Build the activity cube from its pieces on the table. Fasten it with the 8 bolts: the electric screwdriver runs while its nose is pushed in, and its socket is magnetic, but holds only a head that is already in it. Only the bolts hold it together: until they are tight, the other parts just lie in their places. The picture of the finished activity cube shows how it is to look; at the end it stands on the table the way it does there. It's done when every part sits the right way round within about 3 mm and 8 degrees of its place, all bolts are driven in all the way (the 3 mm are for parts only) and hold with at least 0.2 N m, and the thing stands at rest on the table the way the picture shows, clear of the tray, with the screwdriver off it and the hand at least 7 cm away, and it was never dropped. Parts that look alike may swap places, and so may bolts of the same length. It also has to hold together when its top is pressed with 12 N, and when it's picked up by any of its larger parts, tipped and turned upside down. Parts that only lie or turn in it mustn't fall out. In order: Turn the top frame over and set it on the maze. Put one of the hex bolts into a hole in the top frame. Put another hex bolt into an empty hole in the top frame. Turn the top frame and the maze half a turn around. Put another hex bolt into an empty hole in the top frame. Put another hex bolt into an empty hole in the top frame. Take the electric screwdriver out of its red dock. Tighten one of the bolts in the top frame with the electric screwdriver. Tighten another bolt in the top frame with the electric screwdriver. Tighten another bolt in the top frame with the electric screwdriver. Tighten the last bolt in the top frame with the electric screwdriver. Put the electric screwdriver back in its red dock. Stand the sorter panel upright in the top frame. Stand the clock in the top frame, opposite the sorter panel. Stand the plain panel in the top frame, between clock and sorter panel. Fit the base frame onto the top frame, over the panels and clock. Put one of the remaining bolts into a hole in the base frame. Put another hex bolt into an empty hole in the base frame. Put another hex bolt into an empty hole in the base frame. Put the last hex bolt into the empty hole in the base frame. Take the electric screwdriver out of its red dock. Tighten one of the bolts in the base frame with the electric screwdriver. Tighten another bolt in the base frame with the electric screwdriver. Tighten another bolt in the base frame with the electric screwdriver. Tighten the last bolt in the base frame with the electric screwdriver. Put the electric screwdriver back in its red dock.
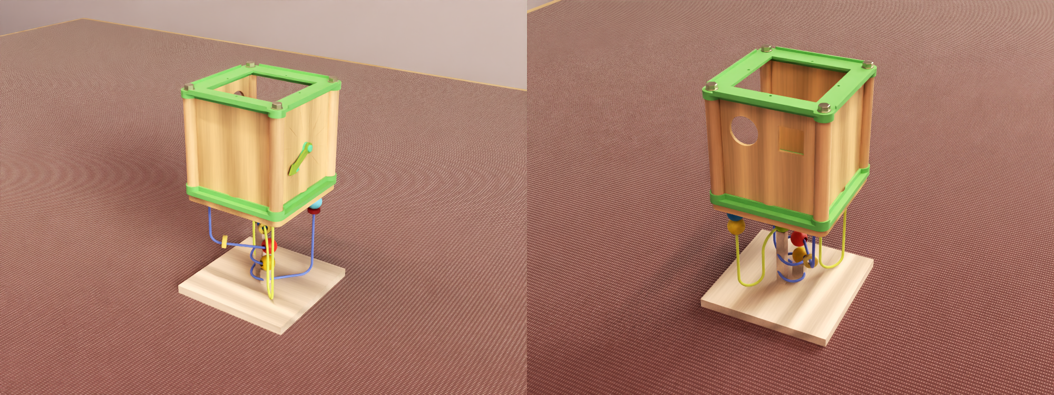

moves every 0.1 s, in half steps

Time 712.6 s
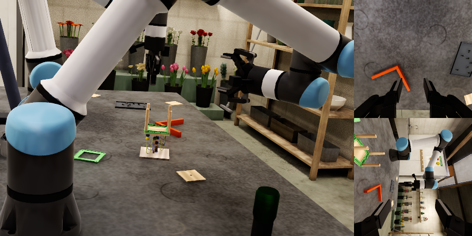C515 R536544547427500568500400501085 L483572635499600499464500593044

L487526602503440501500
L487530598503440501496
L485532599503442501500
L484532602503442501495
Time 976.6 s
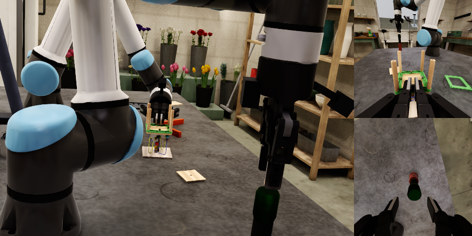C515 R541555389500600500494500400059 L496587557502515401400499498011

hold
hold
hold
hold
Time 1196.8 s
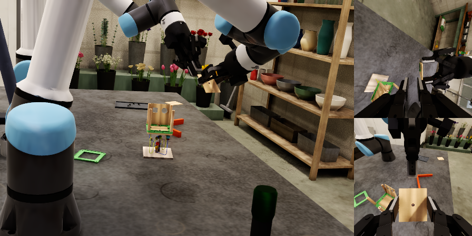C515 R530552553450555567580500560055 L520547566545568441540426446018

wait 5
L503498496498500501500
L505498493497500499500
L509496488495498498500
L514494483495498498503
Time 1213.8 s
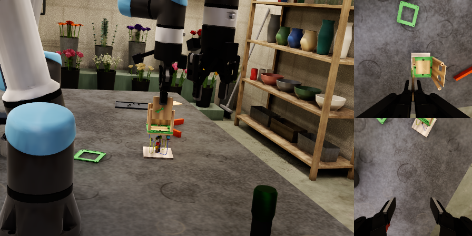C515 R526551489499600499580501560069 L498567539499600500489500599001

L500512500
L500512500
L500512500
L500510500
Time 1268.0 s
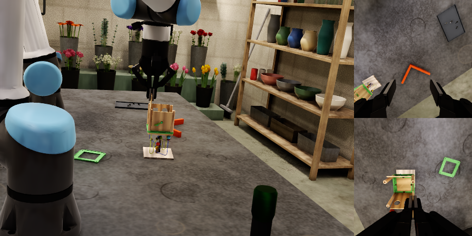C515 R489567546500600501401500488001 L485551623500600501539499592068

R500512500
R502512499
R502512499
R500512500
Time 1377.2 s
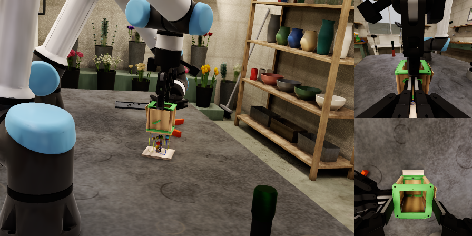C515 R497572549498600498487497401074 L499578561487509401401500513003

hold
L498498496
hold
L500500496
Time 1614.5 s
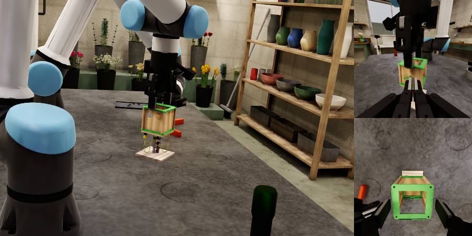C515 R495574546499600499457499410085 L499578566491508401400500509002

R500494500 L499500512
R502484499 L498498526502500495505
R502470495500502500500 L492496545506502486500
R503458489500504500500 L488494561512504475503
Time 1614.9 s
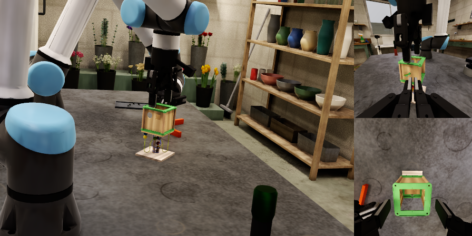C515 R496572545499600499457499410085 L498578570491510401400503509004

R509456470500510500500 L483494573519506464500
R515460449498516501497 L477496579525510454503
R523464429498522501500 L473496580529516448500
R529470414500528500495 L471498581530520445500
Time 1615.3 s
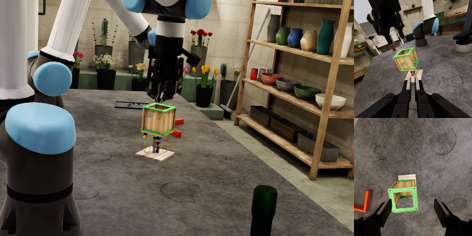C515 R499562535499600499446499416083 L494577589491530405408534519007

R530476409500530500500 L470502580529522448500
R531478406497530499500 L469506581529524448504
R529480402497530499500 L469506581530528450500
R528482401497532499497 L469504578531532452500
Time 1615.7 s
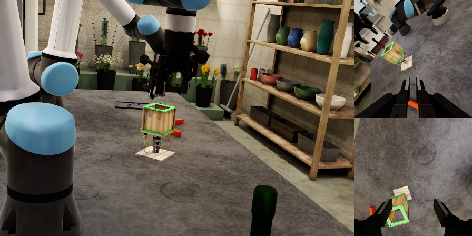C515 R504557517499600500431500428080 L488577604491548413428557539011

R529484398497532499500 L469506581532534453500
R530484400497530499497 L470508580531536456504
R532484399497530499500 L471510581530540459500
R531488401498532501500 L470510580531542461500
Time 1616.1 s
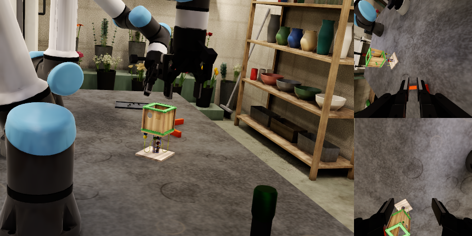C515 R511553493500600501415500448075 L481579624492570429468566569015

R531488401498532501500 L471510581530544463500
R530488400496530500496 L472512583532546467503
R528488401496530500500 L472514583531548469500
R529490398497532499500 L470514584532550471500
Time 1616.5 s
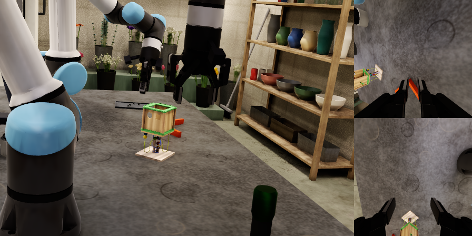C515 R517551471499600501405499469071 L475582642492585448510552585018

R530492400497532499500 L471516581531550474500
R532492399497530499497 L473518580532552476504
R532492399498530501507 L473518580532554480500
R531490397498532501507 L472518579533554485500
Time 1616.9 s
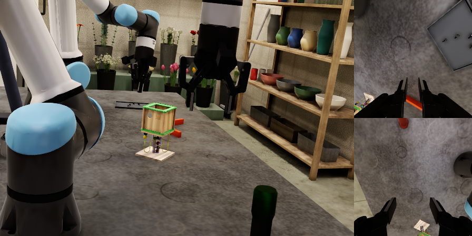C515 R523549450500600501400500492068 L469585660494595470550529581022

R531492397497532499500 L473518580532554487500
R533494396497530499500 L471520581531556490503
R530496400498530501500 L471522577531554495500
R529498398498532501497 L471526572532552496500
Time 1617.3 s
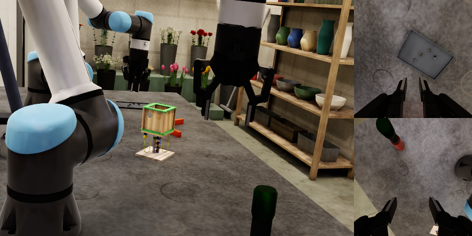C515 R530547427499600501401499515065 L463590677494600494581508558025

R530500400497532499500 L477532558527542499500
R532500399497532499497 L483538543519532501500
R532502399498530501500 L489542526512520501500
R532504399498530501500 L496542514507510501500
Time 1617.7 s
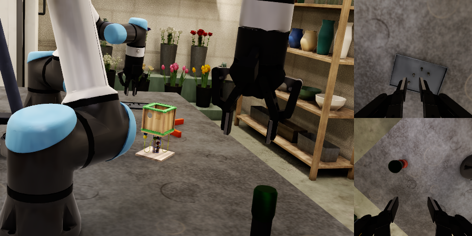C515 R536547406500600501407499538060 L459597687495600508593502538025

R528512412497528499500 L500534504
R524520426497524499500 L500524500
R517528448497516499500 L499512498
R511534469497508499503
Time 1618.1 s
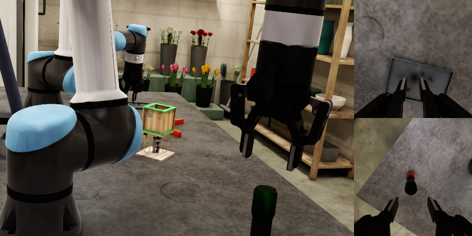C515 R541551390500600501415499553060 L459603688495599509593501537025

R506530486498504501503
R503522496
R500510500499500498496
hold
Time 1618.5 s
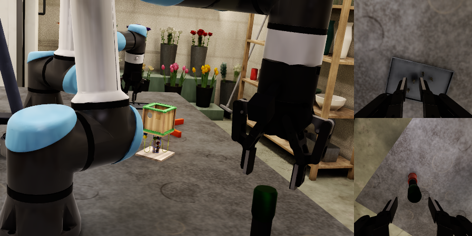C515 R541556388499600500416499555062 L459603688495599510593501537025

R500500500
hold
hold
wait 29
L500500500500500500496
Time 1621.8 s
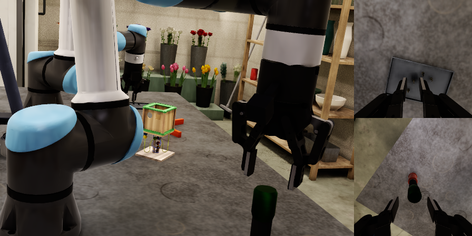C515 R541556388500600500416500554059 L459603688495599510593501537025

L501502502
L499504503500500500490
L497508504
L498510505
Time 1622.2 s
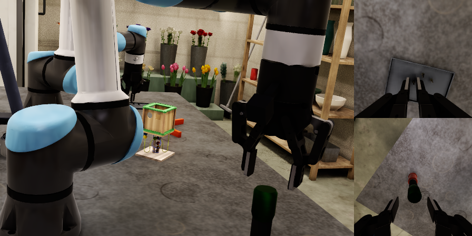C515 R541556388500600500416500554059 L459603688495599510593501537013

L500512504
L499512503
L500510500
L499506498500500500503
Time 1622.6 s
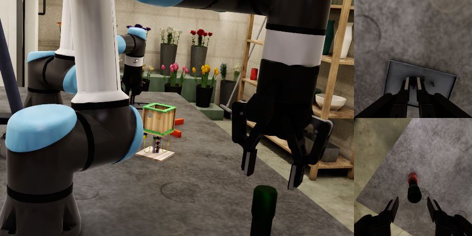C515 R541556388500600500416500554059 L459606689495599510593501537013

L499504498
hold
L500502500500500500496
L500502500500500500484
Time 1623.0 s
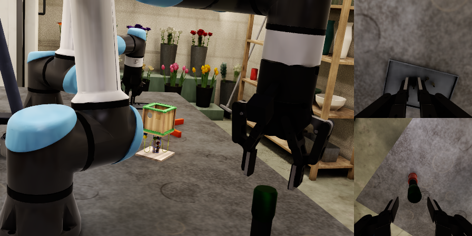C515 R541556388500600500416500554059 L459606689495599510593501537010

hold
hold
hold
hold
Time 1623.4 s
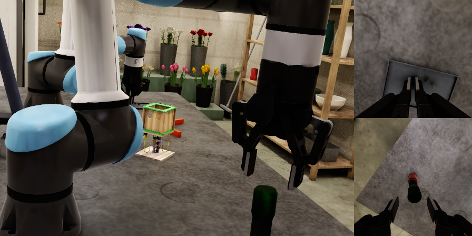C515 R541556388500600500416500554059 L459606689495599510593501537006

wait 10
L500500500
L500494500
L499486498
L501474493500498500500
L506464486499494503500
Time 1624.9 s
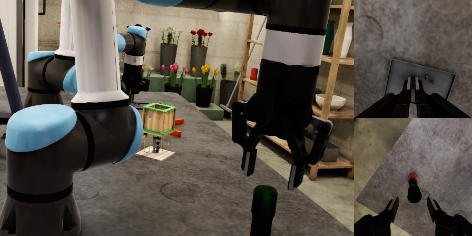C515 R541556388500600500416500554059 L459603688495599510593501537006

L514458467498488508500
L521456446495484512500
L528458426494478514500
L533460414493474517500
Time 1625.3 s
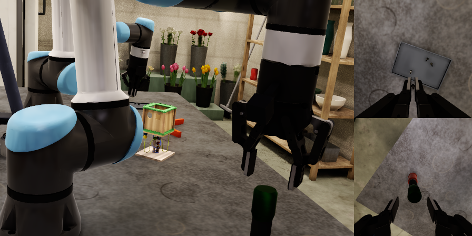C515 R541556388500600500416500554059 L463594677487599507587508548006

L535460409494472519500
L536462406493472520500
L535466404494470522500
L535470409495470521500
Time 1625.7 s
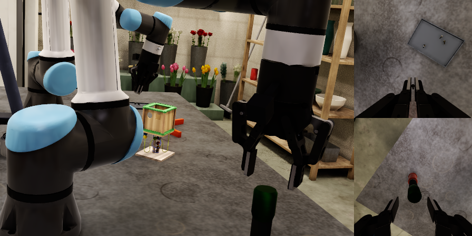C515 R541556388500600500416500554059 L470586657472596501573521565006

L536470408498472522500
L536470408498472522500
L536472408499472523500
L535474409499472523500
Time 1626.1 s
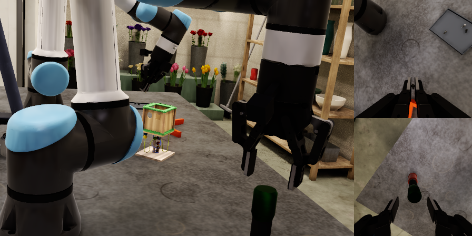C515 R541556388500600500416500554059 L478579637458591495555530578006

L535476404500472525500
L537474405502472524500
L539474404503474526500
L540472401504474528500
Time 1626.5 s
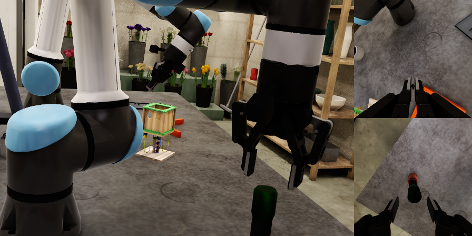C515 R541556388500600500416500554059 L485573617445583488533534588006

L538474402505474527500
L536474403505476527500
L536478403505476527500
L538480402508476527500
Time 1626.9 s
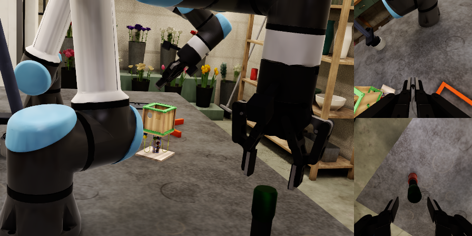C515 R541556388500600500416500554059 L493567596433572483511533594006

L538480402509478529500
L537482405509480529500
L537484405509480529500
L537484405509480529500
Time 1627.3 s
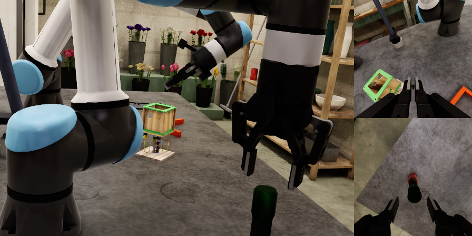C515 R541556388500600500416500554059 L501562575423560478491524597006

L537482405512482530500
L538484402512482530500
L536488403512484530500
L536492406512484530500
